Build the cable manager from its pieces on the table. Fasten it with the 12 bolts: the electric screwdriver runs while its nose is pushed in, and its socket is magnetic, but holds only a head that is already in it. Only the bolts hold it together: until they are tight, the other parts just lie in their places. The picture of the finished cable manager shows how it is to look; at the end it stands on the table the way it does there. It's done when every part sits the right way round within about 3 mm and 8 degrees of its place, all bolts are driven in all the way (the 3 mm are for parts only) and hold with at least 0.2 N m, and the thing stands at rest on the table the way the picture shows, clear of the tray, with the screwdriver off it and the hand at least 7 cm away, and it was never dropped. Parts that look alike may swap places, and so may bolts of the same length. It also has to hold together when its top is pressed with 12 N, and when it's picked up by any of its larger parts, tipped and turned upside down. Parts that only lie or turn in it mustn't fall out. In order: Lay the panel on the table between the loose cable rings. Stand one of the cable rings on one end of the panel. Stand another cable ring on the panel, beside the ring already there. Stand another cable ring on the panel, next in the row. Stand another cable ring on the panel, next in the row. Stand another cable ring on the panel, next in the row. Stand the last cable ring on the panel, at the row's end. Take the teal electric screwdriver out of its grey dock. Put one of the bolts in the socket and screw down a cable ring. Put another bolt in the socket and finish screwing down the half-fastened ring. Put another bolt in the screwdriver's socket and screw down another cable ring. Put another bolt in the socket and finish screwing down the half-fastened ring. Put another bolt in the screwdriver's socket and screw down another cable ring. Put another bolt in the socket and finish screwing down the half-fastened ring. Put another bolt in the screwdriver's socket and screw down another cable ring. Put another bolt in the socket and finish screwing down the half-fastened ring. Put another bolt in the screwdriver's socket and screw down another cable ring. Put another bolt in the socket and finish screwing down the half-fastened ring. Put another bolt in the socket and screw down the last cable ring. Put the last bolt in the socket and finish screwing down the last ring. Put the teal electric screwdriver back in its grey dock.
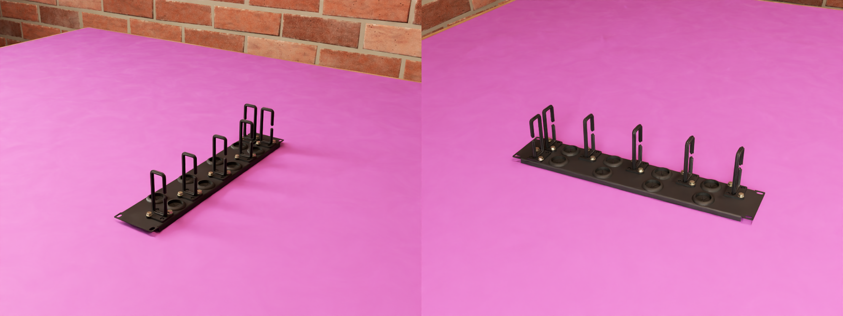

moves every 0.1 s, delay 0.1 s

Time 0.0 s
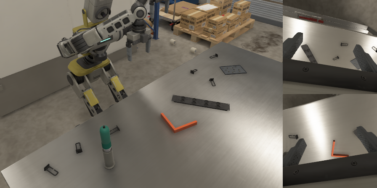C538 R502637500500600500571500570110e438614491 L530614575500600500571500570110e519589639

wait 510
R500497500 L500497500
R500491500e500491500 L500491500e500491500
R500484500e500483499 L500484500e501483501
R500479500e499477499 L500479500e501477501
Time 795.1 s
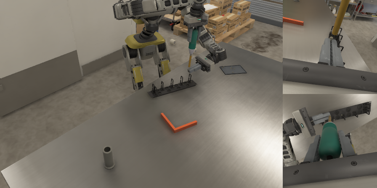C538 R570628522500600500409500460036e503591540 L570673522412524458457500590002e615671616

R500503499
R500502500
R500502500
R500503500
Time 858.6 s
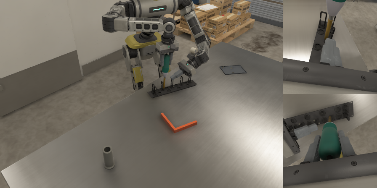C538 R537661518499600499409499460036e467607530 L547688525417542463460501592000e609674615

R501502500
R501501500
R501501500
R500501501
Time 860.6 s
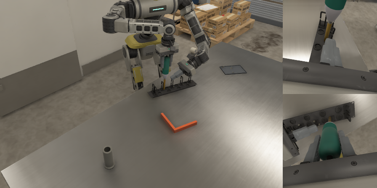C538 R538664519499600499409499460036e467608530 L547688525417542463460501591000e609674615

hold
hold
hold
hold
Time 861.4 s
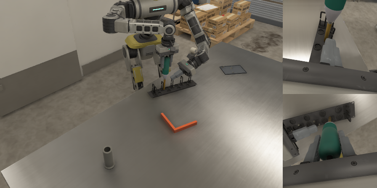C538 R538664519499600499409499460036e467609530 L547688525417542463460501591000e609674615

R499505500
hold
hold
R500505499
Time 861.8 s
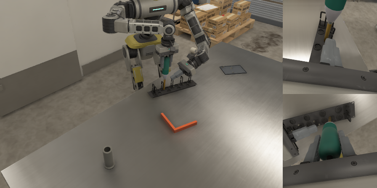C538 R538664519499600499409499460036e466609530 L547688525417542463460501591000e609674615

hold
hold
hold
hold
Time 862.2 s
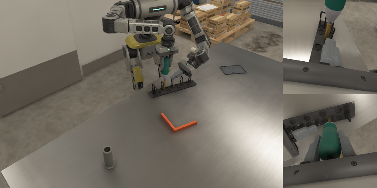C538 R538664519499600499409499460036e467609530 L547688525417542463460501591000e609674615

hold
hold
hold
hold
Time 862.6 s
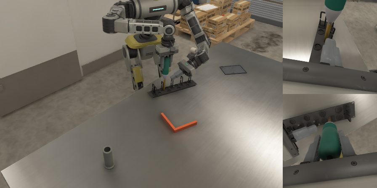C538 R538664519499600499409499460036e467609530 L547688525417542463460501591000e609674615

hold
hold
hold
R500505500
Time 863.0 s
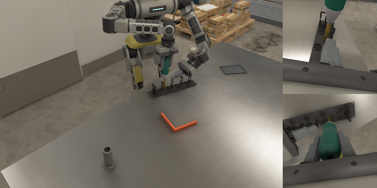C538 R538664519499600499409499460036e467609530 L547688525417542463460501591000e609674615

hold
hold
hold
hold
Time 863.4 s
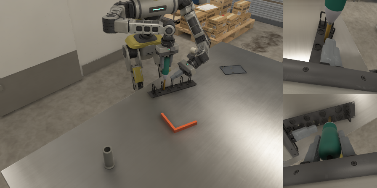C538 R538665519499600499409499460036e467609530 L547688525417542463460501591000e609674615

hold
R500504500
hold
hold
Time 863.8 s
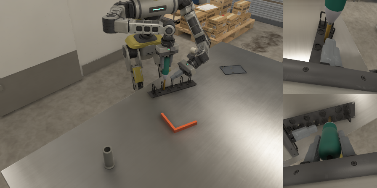C538 R538665519499600499409499459036e467609530 L547688525417542463460501591000e609674615

hold
hold
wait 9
R500502500
R500500500
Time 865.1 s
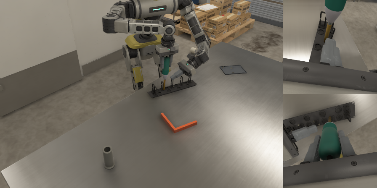C538 R538665519499600499409499460036e467609530 L547688525417542463460501591000e609674615

R500499500
R500499500
R500498500
hold
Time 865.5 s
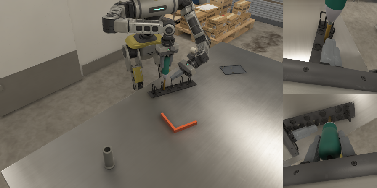C538 R538664519499600499409499460036e467609530 L547688525417542463460501592000e609674615

hold
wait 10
R501497500
R501496500
R501494500 L502509502
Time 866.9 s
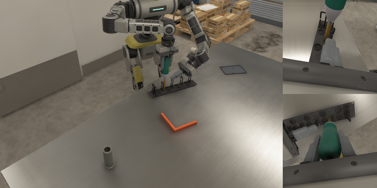C538 R538664519499600499409499460036e467608530 L547688525417542463460501592000e609674615

R501491500
R501487500 L502508502
R503480501 L502507502
R504471502 L502503502
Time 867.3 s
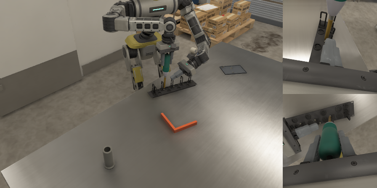C538 R538659519499600499409499460036e467607530 L547688525417542463459501591000e609674615

R506464501 L503497503
R512462501 L506489504502499498500
R521462502 L511480505503499498500
R527463502 L521480509507498496500
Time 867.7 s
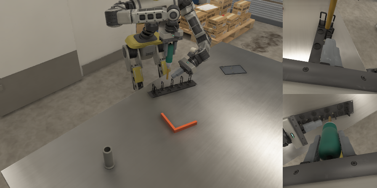C538 R541646519499600500409499460036e471601531 L549686526418544463459500591000e611673615

R530464503500500499500 L531485514510496494514
R532465504 L538490518512495493506e524486510
R532466503 L542494521513494492493
R526473501 L545498521514494491500
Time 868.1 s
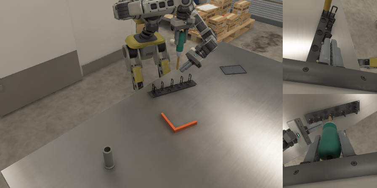C538 R556628521500600500409500459036e485593534 L563679532426558466452490587002e620667618

R517481500 L548502521514493491500
R508489499500500499500 L548504522513493490500
L546504523513492490506
R500499500 L546505523513492490500
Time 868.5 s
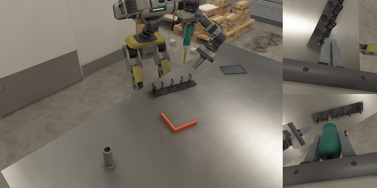C538 R562622521500600500409500459036e495588538 L584679542439574472441481578002e631660624

R500499500 L546505524512492490503
L546506525512491490500
L546507525511491489500e511488518
L546509524510491489500
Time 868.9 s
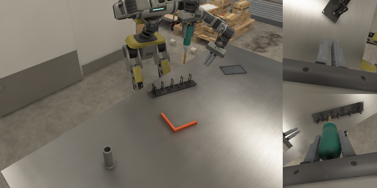C538 R562622521500600500409500459036e495588538 L605682553454586480428477565008e638653632

L546510523510490489503
L546510523510490489500
L546509522509490489500
L545511521509489489500
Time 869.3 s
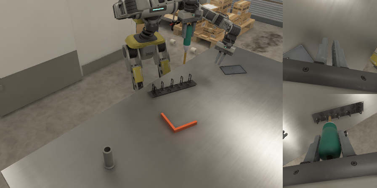C538 R562622521500600500409500459036e495588538 L625686563472595487416482550011e642647640

L544512521508489488500
L544515521507490488500
L543519520507490488503
L534518516506491490500
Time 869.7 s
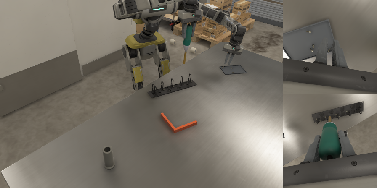C538 R562622521500600500409500459036e495588538 L645692572490599496406492534011e645643646

L523512511504494493500
L512506506502497496500
L505502502500499498500
hold
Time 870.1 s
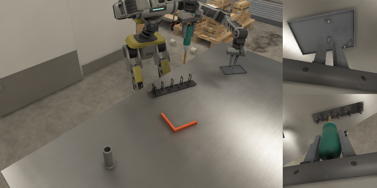C538 R562622521500600500409500459036e495588538 L653697576499600500404499526014e645643647

hold
hold
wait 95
L500501500500500500503
L500504500500499500500
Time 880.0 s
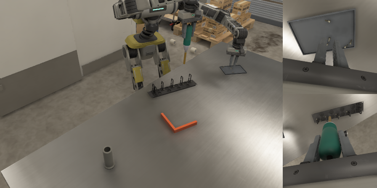C538 R562622521500600500409500459036e495588538 L653697576499600500404500527014e645643648

L499508500500498500493
L499512500500498500500
L500513501500498500500
L500511501
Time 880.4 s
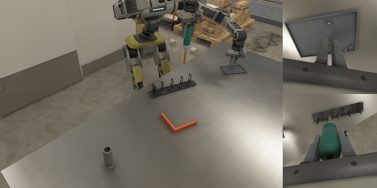C538 R562622521500600500409500459036e495588538 L653701576499600500403499524010e644644648

L500508501
L500506500
L500504500
L500502501
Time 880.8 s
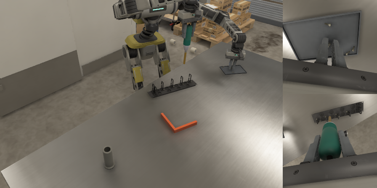C538 R562622521500600500409500459036e495588538 L653704576499600500403499523010e644645648

L500501501
hold
L500500500500500500491
hold
